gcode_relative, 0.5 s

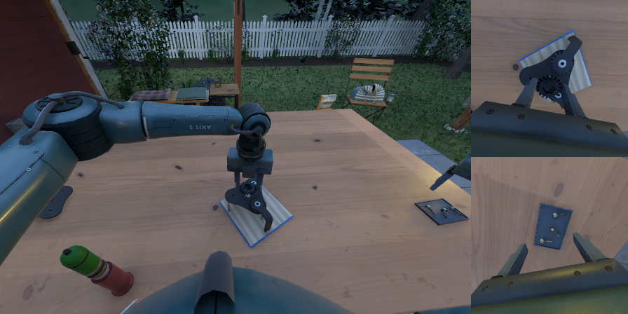R 354 -694 77, 0 0 -100, -86 -51 0, 90. L 423 -70 114, 0 0 -100, -20 -98 0, 48. Base. Head -5 41. Camera 113 -7 495, 75 -6 -66, -8 -100 0

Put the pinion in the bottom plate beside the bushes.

T2 G91 G1 X2.1 Y-1.9 Z-15.9 A3.9 B-7.2 C-0.2 S38.4
